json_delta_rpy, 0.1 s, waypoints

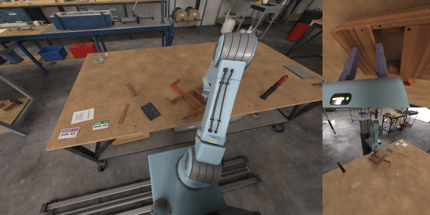R 480 -265 67, 5 -21 -98, -28 94 -22, 34. Base. Camera 13 170 675, 60 -12 -79, -20 -98 0

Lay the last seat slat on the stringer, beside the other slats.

{"arm": {"position": {"x": -5.8, "y": -47.0, "z": 41.1}, "rotation": {"roll": 11.4, "pitch": 2.4, "yaw": 0.7}, "grip": 0.66}, "base": {"forward": 0.0, "left": 0.1, "turn_left": 0.0}}
